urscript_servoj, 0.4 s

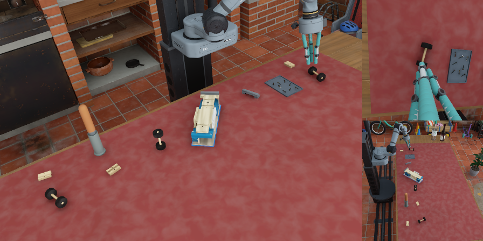R joints -1 -64 41 91 -33 53 15, 464 361 68, 24 -5 -97, 73 -65 21, 21. Torso joints 676. Base. Camera 1423 -749 906, -72 31 -63, 48 87 -13
servoj([-0.0121, -1.1155, 0.7212, 1.5893, -0.5803, 0.9313, 0.2555])
rq_move(213)
set_torso([0.676])
set_base([0.000, 0.000, 0.0000])

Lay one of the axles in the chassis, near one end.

servoj([-0.0511, -0.8891, 0.8012, 1.4101, -0.3656, 1.0543, -0.1487])
